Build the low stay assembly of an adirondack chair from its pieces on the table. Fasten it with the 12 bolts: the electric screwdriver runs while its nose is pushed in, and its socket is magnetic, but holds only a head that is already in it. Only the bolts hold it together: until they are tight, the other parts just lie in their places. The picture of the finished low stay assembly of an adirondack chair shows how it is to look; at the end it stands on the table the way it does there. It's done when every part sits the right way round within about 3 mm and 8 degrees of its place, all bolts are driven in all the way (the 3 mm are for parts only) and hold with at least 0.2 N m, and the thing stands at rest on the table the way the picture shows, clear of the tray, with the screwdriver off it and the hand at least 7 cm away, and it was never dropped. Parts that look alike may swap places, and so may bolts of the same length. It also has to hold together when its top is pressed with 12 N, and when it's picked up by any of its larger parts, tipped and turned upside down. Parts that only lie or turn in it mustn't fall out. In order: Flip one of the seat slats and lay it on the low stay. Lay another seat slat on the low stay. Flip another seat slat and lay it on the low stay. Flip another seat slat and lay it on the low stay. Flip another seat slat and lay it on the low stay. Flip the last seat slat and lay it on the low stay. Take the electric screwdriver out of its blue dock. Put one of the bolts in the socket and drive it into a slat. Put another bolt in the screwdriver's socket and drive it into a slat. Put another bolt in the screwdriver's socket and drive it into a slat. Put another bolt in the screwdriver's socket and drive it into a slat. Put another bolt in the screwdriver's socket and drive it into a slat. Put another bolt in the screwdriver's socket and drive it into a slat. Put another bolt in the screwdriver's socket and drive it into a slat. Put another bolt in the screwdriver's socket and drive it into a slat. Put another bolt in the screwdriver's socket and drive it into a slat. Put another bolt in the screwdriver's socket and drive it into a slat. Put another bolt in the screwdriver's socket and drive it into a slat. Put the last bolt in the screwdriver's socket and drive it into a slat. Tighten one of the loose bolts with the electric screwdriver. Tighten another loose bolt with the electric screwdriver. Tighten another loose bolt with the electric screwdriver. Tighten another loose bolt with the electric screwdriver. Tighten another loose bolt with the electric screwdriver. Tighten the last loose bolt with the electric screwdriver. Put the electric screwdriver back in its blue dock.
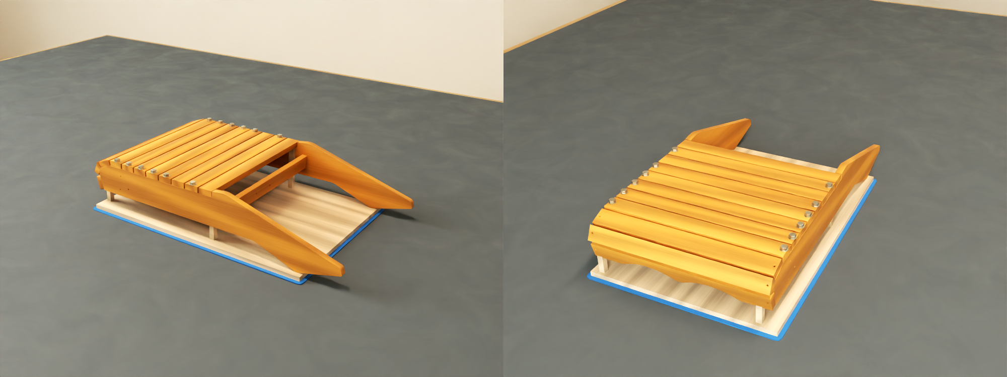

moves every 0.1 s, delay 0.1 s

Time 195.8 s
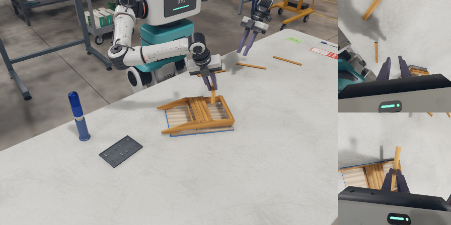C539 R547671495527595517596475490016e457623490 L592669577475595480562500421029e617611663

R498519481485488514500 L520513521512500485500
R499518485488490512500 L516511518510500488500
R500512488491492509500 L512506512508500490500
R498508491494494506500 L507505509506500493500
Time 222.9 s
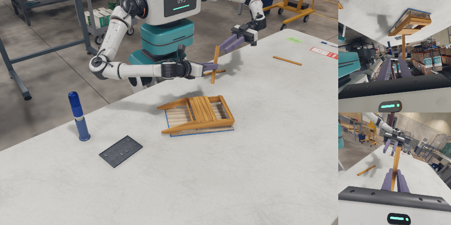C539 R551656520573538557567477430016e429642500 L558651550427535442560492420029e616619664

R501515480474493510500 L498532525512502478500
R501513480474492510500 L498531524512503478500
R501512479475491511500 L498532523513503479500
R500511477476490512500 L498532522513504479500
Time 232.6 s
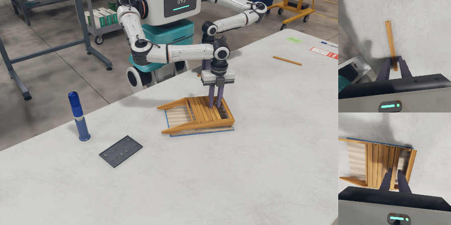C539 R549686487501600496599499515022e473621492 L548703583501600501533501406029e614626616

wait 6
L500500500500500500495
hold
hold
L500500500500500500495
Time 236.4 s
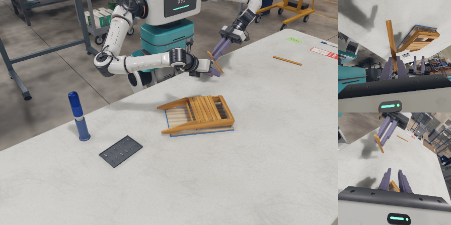C539 R551658516568552552571471436026e431639498 L549656548432550447557491418016e618622655

R500484519525505490500 L504471477488498522500
R500483518525504491505 L505472478489499521500
R500485516522502492500 L503475481490499518500
R500487514518501494497 L501479485492499514500
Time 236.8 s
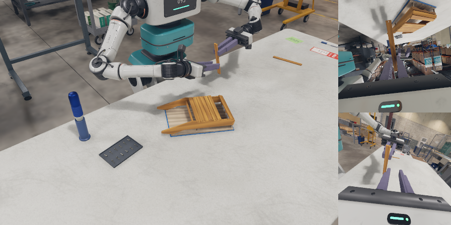C539 R551651524577520561563489423031e426648505 L551643537423517439561496421016e615633652

R499490511513501496500 L500484489495499511500
R499493507509500497500 L500489492497500507500
R500496503505500498500 L501494495498500504500
hold
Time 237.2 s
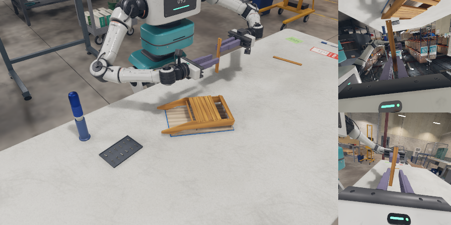C539 R551647528578505562562500422031e425652508 L551637533422502438562499422016e613638649

hold
hold
L500500500
hold
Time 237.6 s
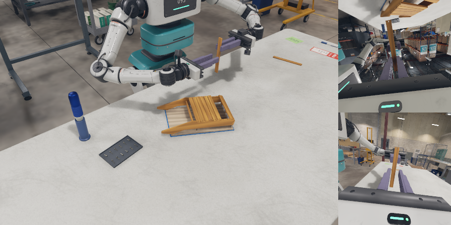C539 R551647528578504562562500422028e425652508 L551637533422501438562499422016e613638649

hold
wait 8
R503500503
R506500506
R507500508
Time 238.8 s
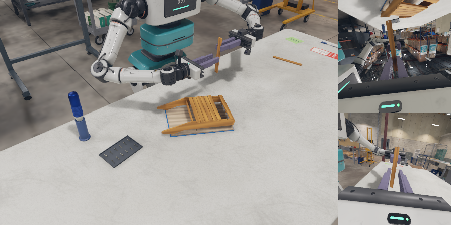C539 R552647529578504562562500422028e426652508 L551637533422501438562499422016e613638649

R507500507500501500500
R506500506
R504501506
R503501503
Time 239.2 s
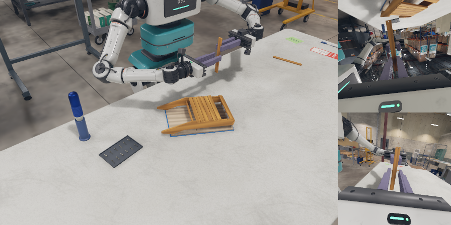C539 R555647532579504562562500421028e428654509 L551637533422501438562499422016e613638649

hold
R500500500
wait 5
R500500500500500500497
hold
hold
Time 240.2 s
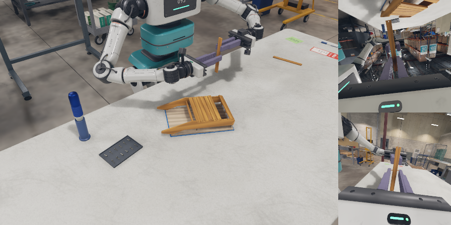C539 R555647533579504561562500421028e428654509 L551637533422501438562499422016e613638649

hold
R500500500500500500497
hold
R500500500500500500497
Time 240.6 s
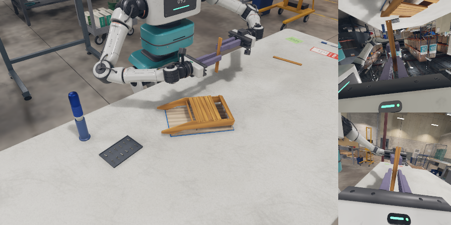C539 R555647533579504561562500421022e428654509 L551637533422501438562499422016e613638649

hold
R500500500500500500497
hold
R500500500500500500497
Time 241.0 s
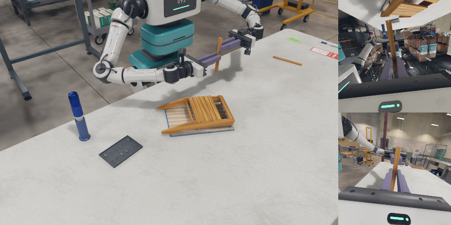C539 R555647533579504561562500421016e428654509 L551637533422501438562499422016e613638649

hold
R500500500500500500497
R500500500500500500497
R500500500500500500497
hold
R500500500500500500497
L500500500500500500515
L500500500500500500513
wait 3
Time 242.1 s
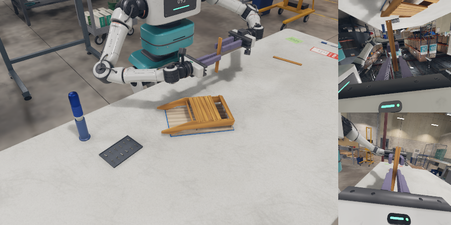C539 R555647533579504561562500421016e428654509 L551637533422501438562499422031e613638649

L503500502
L506499505
L510500508e501493509
L511500509
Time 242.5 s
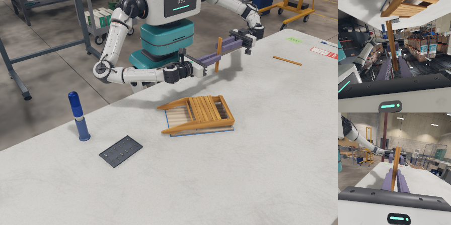C539 R555647533579504561562500421016e428654509 L553637534422501438562499422029e613638651

L508501506
hold
L500500500
hold
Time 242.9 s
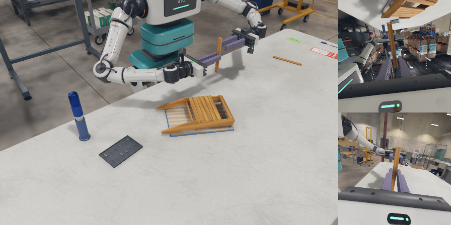C539 R555647533579504561562500421016e428653509 L556637536422501438562499422029e613636653

hold
R499500499 L502500502
R493500494 L510500508501500500500
R488500489499500501500 L520503515504500499500
R488502487495500502500 L529510522511500499500
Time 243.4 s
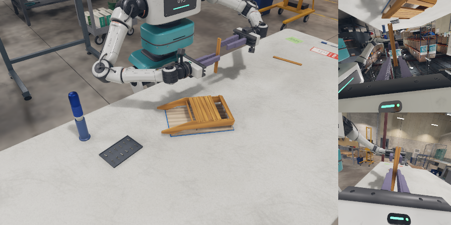C539 R552647530579505561561500421016e426652509 L560637540422503438562501422029e613634657

R491506486490499503500 L535516526518499499500
R497511485485499504500 L539520528522498499500
R502514485482499506500 L540521528524497499500
R504514485481498507500 L539522527525496499500
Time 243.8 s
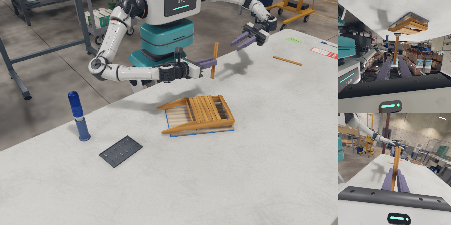C539 R551652524577522559563487423016e425646504 L577645552424523439565524428029e614623666

R503514485481497507500 L538522526524495499500
R504513485481496507500 L538523526523494498500
R504512485481495507500 L539522526523493497500
R504511485481495508500 L539521527523491497500
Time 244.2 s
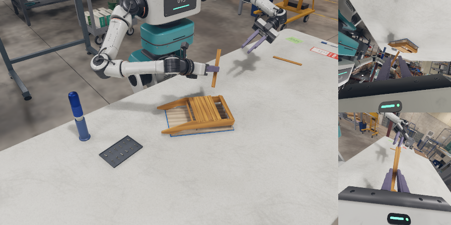C539 R552657518571544555568474432016e430641500 L591654562429543444570544444029e614618670

R503509485481495508500 L540521527523490497500
R502508485481494508500 L540522528522490497500
R502508485482493508500 L539523528521489497500
R502507485483492508500 L539522528521488496500
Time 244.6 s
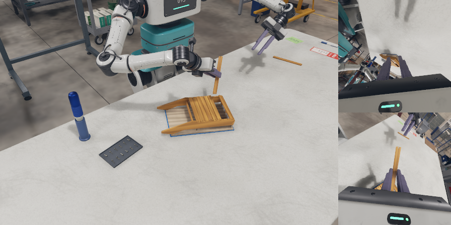C539 R554661510559568544579465449016e440633493 L611665576440565453579556477029e614614672

R502507484483492509500 L539521529521487495500
R501509484483492509500 L539520528520486494500
R500510485484491509500 L541519528519486494500
R500512485484490510500 L542519528518485494500
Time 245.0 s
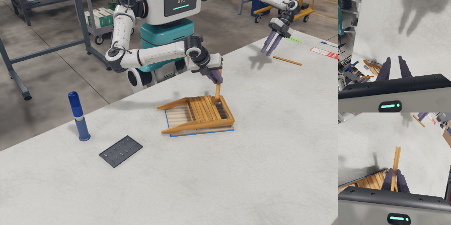C539 R554665503544584531589465470016e451627491 L629674588454582465585552511029e614613672

R500513484484490510500 L543520529517485493500
R501514483485490510500 L543519529517484492500
R501514483486490511500 L542518528516483492500e503497495
R500515484487490511500e527488501 L542518527515483491500
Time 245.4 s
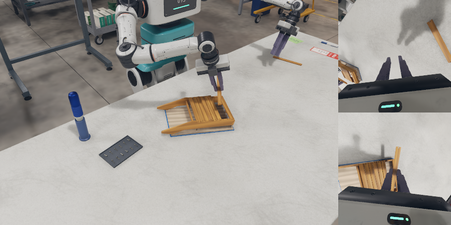C539 R554671496526595516597476491016e463622490 L647682601470593478582537544029e615612669

R500516486488490511500 L542518527514483490500
R500515488489490510500 L540518528513483489500
R501515490491491509500 L539517527512483489500
R501511491492493508500 L533514523510485491500
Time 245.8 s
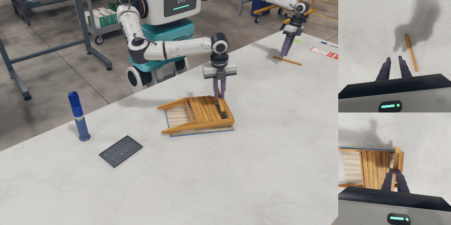C539 R554678490509600503599491509016e473619492 L666690613489599492571514569029e616612667

R501508492494495506500 L526511519508488492500
R501505494496497504500 L518508515505492494500
R500503496497498503500 L511505509503495496500
L506502503
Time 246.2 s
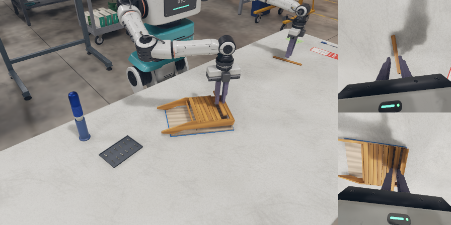C539 R555681488502600497599498515016e477618493 L674694620497600499561503579029e617613665

hold
L500499500500500499500
hold
hold
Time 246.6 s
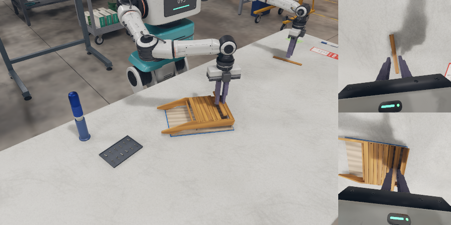C539 R555681488501600496599499515016e478618494 L675694620499600500561501580029e616613665

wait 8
R500501500
R498505500
R496510500500499501500
R497510500
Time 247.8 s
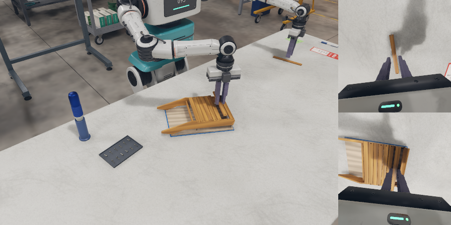C539 R554682488501600496599499515016e477619494 L675694620499600500561501580029e617613665

R499507500
R499505500
R499504500
hold
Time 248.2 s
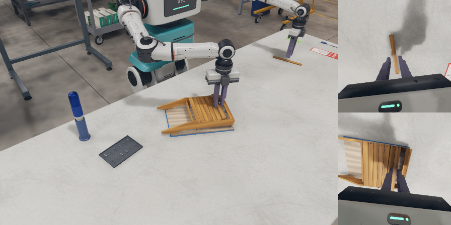C539 R553685488501600496599500516016e477620494 L675694620499600500561501580029e617613665

R501501500
hold
R500500500
hold
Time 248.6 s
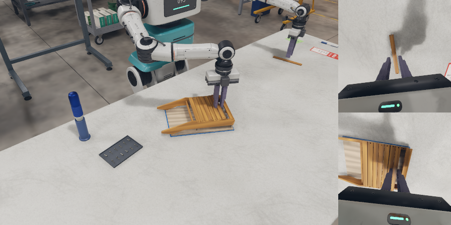C539 R553686488501600496599500516016e477620494 L675694620499600500561501580029e617613665

hold
hold
R500500500500500500506
hold
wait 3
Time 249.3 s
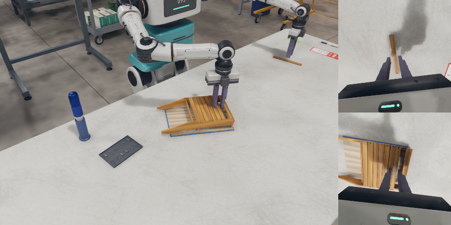C539 R553686488501600496599500516022e477620494 L675694620499600500561501580029e617613665

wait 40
L501501499
L506504495
L511508491
L514510489
L514511490
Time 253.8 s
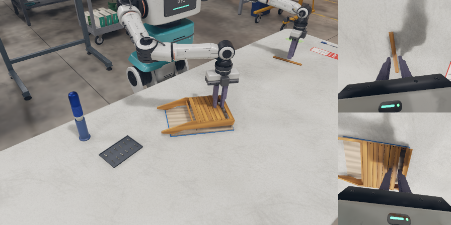C539 R553686488501600496599500516022e477620494 L678697617498600500561501580029e618616658

L510510493
L506510496
L503509499
L502508500
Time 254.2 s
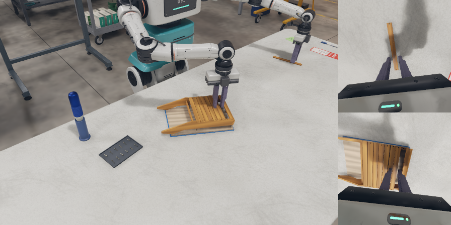C539 R553686488501600496599500516022e477620494 L682701615498600500561501579029e619618652

hold
hold
L500500500
hold
